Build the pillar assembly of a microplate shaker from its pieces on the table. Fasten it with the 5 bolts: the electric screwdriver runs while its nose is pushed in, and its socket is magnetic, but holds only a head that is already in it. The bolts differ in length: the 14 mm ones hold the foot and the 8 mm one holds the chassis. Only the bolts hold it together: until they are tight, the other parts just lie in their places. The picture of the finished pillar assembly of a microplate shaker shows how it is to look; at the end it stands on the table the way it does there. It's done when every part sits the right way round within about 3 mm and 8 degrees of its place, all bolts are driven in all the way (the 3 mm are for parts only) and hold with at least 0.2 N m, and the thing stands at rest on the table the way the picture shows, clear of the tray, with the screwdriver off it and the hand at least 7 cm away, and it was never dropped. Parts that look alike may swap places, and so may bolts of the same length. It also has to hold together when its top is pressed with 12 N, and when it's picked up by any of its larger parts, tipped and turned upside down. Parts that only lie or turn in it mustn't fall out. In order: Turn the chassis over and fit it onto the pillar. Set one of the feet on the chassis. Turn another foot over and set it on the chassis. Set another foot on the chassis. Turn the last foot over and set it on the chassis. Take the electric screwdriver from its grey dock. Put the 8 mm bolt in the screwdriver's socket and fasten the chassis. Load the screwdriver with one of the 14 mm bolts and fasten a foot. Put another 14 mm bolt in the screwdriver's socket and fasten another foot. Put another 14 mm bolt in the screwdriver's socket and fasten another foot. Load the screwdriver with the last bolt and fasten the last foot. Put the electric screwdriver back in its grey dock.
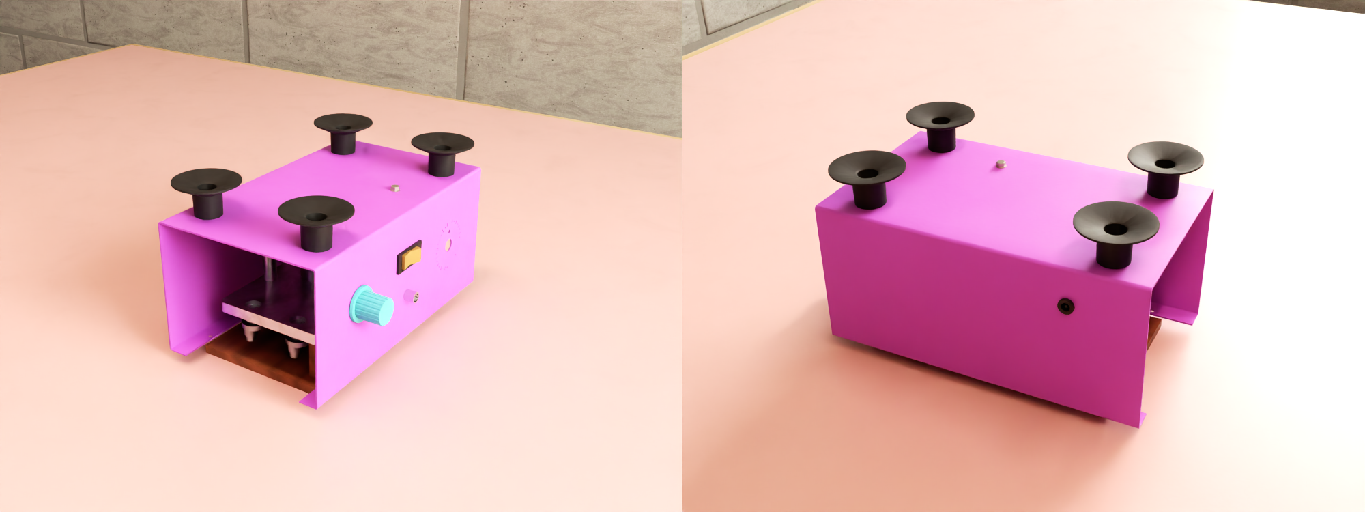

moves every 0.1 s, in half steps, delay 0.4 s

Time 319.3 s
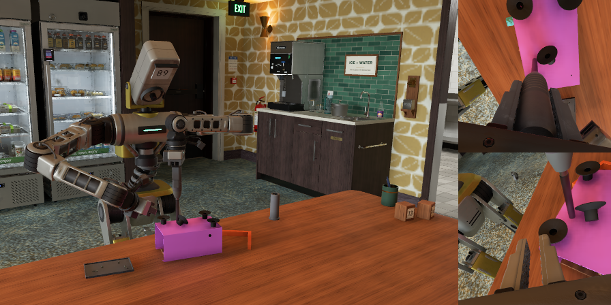C511 R437618607537549579586514451014e353567586 L458597614500600499498499400032e516548658

hold
hold
hold
hold
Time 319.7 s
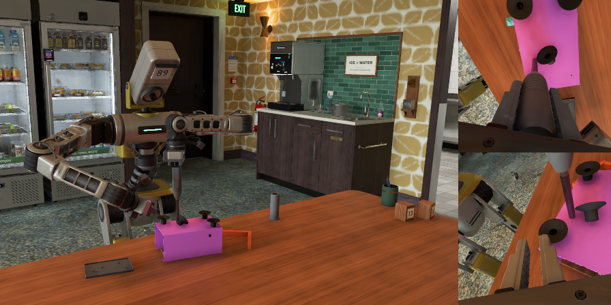C511 R437618607537549579586514451014e353567586 L458597614500600499498499400032e515548657

Le503520500
L497512500
L497506500
L496502502
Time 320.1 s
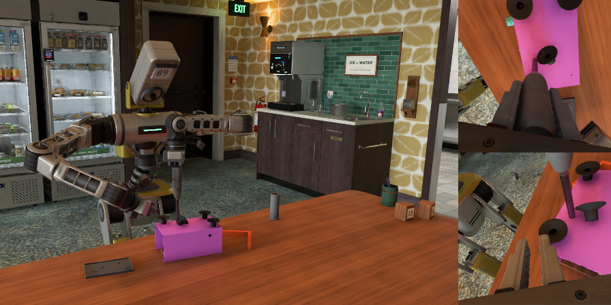C511 R437618607537549579586514451014e353567586 L458597614500600499498499400032e516548657

hold
hold
L499512502
L499516502
